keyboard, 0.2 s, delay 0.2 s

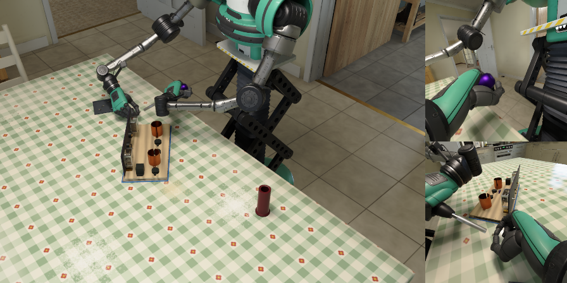R -307 1045 1455, 66 75 4, 6 0 -100, 0, tips 17 39 106, 19 51 108, 7 44 68, -10 41 61, -21 40 55. L -105 985 1501, 48 70 53, 20 50 -84, 0, tips 35 -63 103, 20 -36 69, 5 -35 70, -9 -31 66, -21 -30 64. Base. Camera 1069, 0 63 77, 100 1 0

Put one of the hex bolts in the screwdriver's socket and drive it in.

R> middle 0 1 -2 ring 0 2 -2 little 0 0 -1 L> a3 f2 s1
